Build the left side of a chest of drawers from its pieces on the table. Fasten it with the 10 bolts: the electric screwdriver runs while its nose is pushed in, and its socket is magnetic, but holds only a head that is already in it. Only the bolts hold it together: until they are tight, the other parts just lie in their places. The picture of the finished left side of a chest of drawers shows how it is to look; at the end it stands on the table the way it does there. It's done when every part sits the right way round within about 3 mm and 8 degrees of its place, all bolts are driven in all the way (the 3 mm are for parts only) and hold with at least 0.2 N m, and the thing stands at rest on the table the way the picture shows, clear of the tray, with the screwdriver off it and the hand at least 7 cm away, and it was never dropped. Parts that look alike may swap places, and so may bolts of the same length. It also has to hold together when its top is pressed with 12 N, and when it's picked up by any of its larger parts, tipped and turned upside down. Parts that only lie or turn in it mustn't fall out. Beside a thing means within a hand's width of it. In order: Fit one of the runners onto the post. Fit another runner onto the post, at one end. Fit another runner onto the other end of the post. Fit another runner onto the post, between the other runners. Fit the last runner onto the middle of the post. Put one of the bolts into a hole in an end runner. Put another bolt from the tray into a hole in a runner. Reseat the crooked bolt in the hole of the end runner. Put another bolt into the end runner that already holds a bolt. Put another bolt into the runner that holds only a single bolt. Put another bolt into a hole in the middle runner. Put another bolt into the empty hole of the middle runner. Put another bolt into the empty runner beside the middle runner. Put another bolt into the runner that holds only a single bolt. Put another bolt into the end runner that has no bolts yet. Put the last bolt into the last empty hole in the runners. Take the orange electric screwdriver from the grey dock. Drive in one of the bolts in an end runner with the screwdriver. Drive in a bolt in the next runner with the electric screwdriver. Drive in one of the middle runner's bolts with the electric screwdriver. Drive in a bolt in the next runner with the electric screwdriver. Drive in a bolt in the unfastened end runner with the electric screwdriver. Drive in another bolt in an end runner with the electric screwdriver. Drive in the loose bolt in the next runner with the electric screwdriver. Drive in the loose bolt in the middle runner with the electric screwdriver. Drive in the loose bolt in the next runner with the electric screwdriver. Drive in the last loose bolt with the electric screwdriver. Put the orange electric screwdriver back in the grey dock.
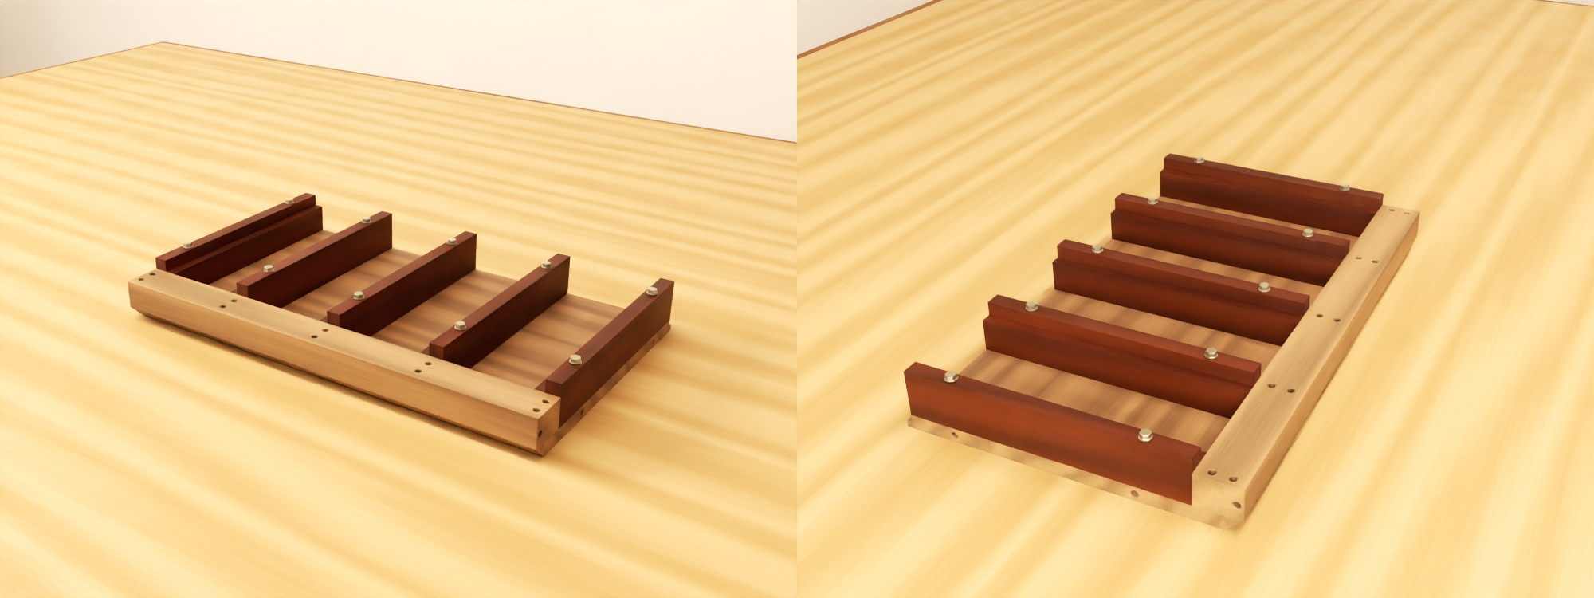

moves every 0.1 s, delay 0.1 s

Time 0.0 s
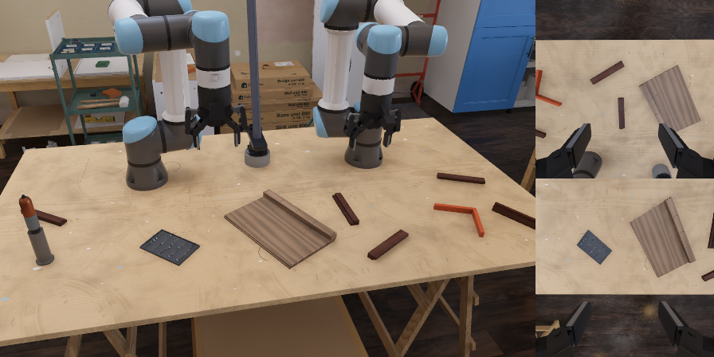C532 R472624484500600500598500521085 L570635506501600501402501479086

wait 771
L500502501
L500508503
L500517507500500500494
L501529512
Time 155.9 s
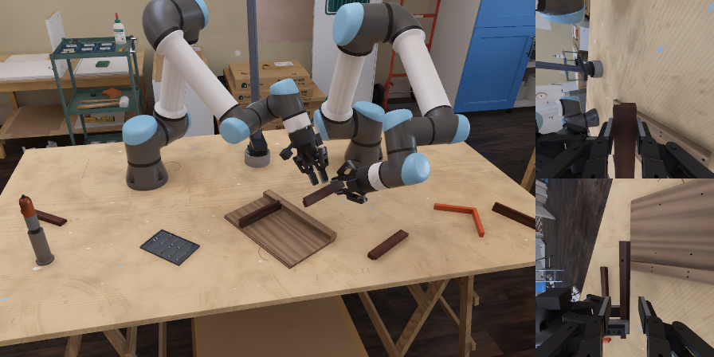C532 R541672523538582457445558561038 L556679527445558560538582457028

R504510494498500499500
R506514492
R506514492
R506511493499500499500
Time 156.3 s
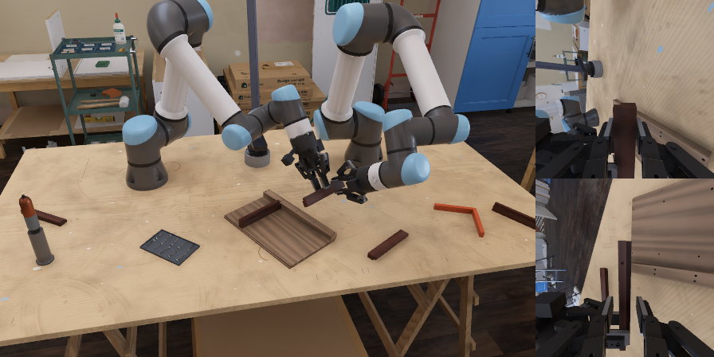C532 R543676521539581456446559560032 L556679527445558560538582457028

R503508496
R501504498499500500503
hold
R500501500500500500500
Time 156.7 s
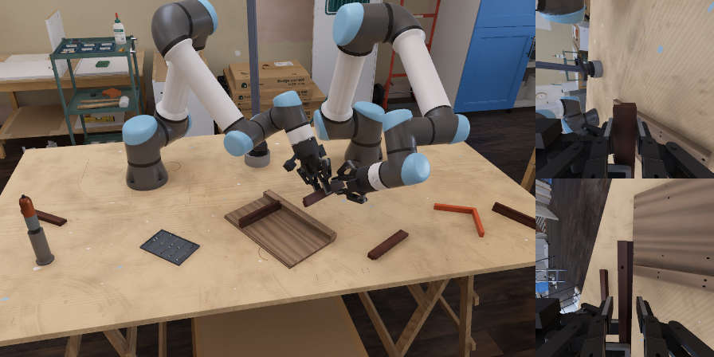C532 R545679519539580455446560559035 L556679527445558560538582457028

R500500501500500500465
hold
hold
hold
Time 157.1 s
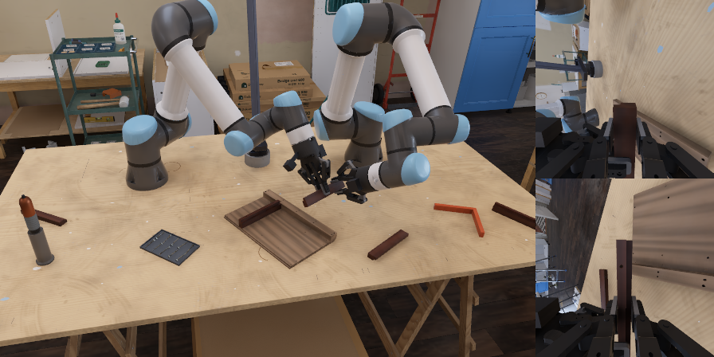C532 R545679519539580455446560559015 L556679526445558560539582457028

hold
hold
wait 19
L500500500501500501500
hold
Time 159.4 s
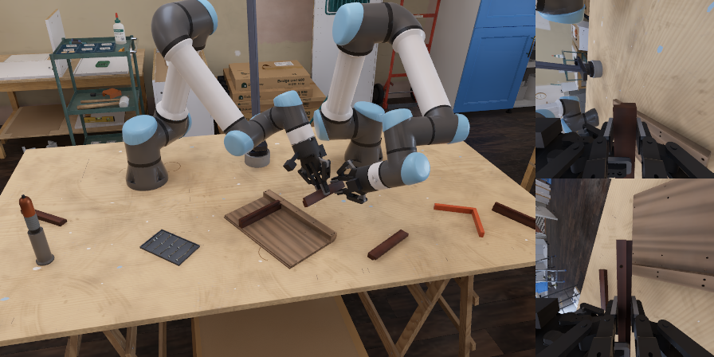C532 R545679519539581455446559559015 L556679526445558560539581457028

hold
hold
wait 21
L500500500501500501516
L500500500500500500500
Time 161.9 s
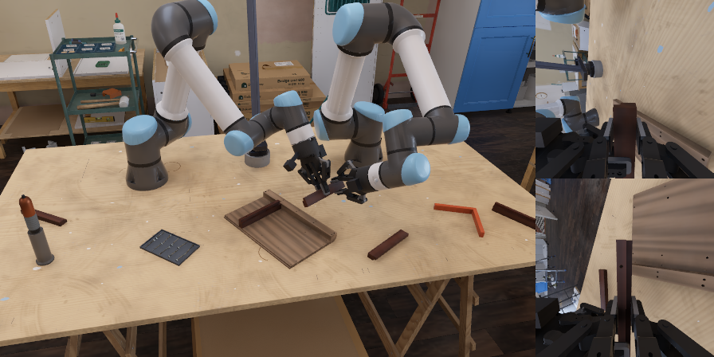C532 R545679519539581455446559560015 L556679526445558560538582457029

hold
hold
hold
L503496497
